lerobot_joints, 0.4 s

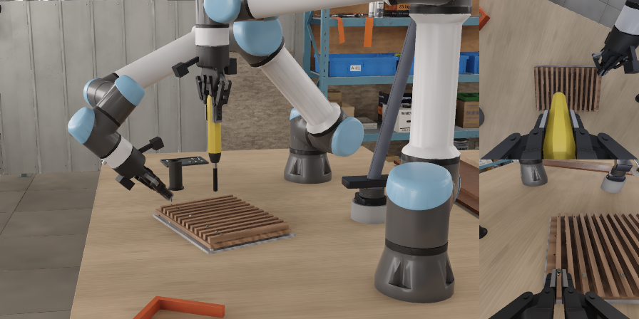R joints 22 44 69 67 89 0, 521 -86 71, -67 -26 -70, -36 93 0, 6. L joints 32 0 98 98 90 53, 406 52 297, 0 0 -100, 37 -93 0, 29. Camera 569 1569 539, -14 -96 -23, -99 15 0
{"right_j1.pos": 22.1, "right_j2.pos": 44.4, "right_j3.pos": 69.0, "right_j4.pos": 67.3, "right_j5.pos": 89.5, "right_j6.pos": 0.5, "right_grip.pos": 7, "left_j1.pos": 31.6, "left_j2.pos": -0.4, "left_j3.pos": 97.9, "left_j4.pos": 97.7, "left_j5.pos": 90.4, "left_j6.pos": 53.1, "left_grip.pos": 34}

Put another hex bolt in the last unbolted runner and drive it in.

{"right_j1.pos": 22.1, "right_j2.pos": 44.6, "right_j3.pos": 69.2, "right_j4.pos": 67.8, "right_j5.pos": 89.5, "right_j6.pos": 0.5, "right_grip.pos": 7, "left_j1.pos": 31.5, "left_j2.pos": -0.4, "left_j3.pos": 97.7, "left_j4.pos": 97.5, "left_j5.pos": 90.4, "left_j6.pos": 53.1, "left_grip.pos": 23}
